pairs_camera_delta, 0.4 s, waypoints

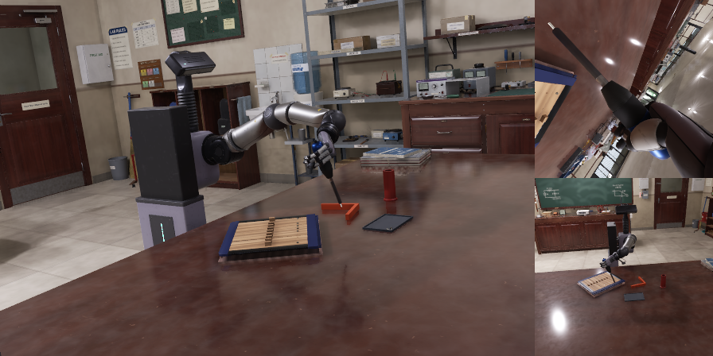R 114 -36 1581, -77 58 -25, 45 22 -87, 0, tips 12 50 97, 17 40 99, 4 30 99, -9 39 95. Base. Camera 526, -11 -97 -20

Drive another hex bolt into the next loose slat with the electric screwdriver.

position x=-68 y=-12 z=+10 rotation rx=-6.6 ry=+8.8 rz=+16.7 thumb thumb_x=+8 thumb_y=+11 thumb_z=-5 index index_x=-1 index_y=-4 index_z=-1 middle middle_x=+0 middle_y=-2 middle_z=-1 ring ring_x=+0 ring_y=-1 ring_z=+0 | base forward=+0 left=+0 turn_left=+0.0
